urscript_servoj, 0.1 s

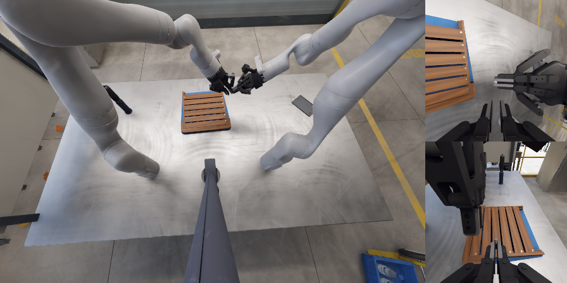R joints -18 23 -9 122 -55 60 138, 401 -155 219, 1 77 -64, 100 -1 0, 2. L joints 40 20 -1 102 -37 42 -17, 368 -107 254, -1 -53 -85, 0 -85 53, 12. Camera -104 -3 800, 36 -2 -93, -6 -100 0
servoj([-0.3058, 0.4045, -0.1628, 2.1252, -0.9659, 1.0510, 2.4127]) # right
rq_move(249) # right
servoj([0.7043, 0.3519, -0.0186, 1.7772, -0.6408, 0.7290, -0.2917]) # left
rq_move(219) # left

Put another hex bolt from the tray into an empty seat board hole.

rq_move(255) # right
servoj([0.6966, 0.3672, -0.0179, 1.7610, -0.6421, 0.7342, -0.2838]) # left
